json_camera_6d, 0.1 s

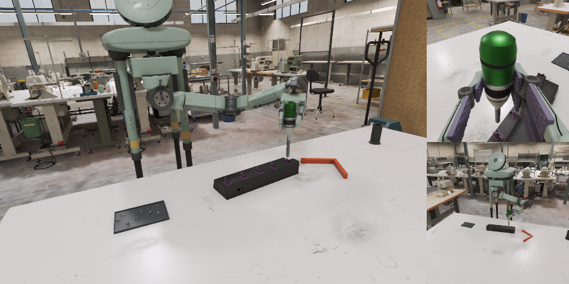R 249 -67 787, -33 63 -71, -93 -8 37, 37. Base. Camera 429, -6 -94 -34
{"arm": {"position": [0.249, -0.067, 0.787], "rotation": [-0.174, -0.776, -0.606, -0.927, -0.079, 0.367], "gripper": 0.037}, "base": [0.000, 0.000, 0.000]}

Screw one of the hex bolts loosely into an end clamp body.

{"arm": {"position": [0.250, -0.066, 0.792], "rotation": [-0.174, -0.776, -0.606, -0.927, -0.079, 0.368], "gripper": 0.020}, "base": [0.000, 0.000, 0.000]}
